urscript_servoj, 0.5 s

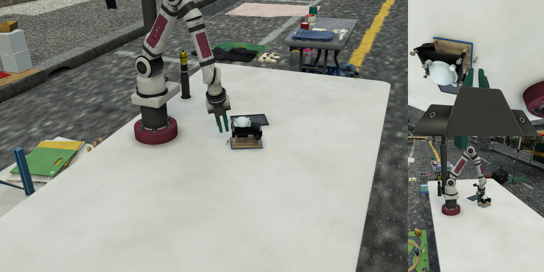R joints 10 25 136 35 32 6, 279 27 825, 3 31 -95, -90 -41 -17, 11. Camera 815 -1242 1535, -39 79 -47, 91 42 -4
servoj([0.1767, 0.4354, 2.3659, 0.6040, 0.5516, 0.1073])
rq_move(219)

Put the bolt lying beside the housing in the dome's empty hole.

servoj([0.1703, 0.4678, 2.3701, 0.6747, 0.5181, 0.0554])
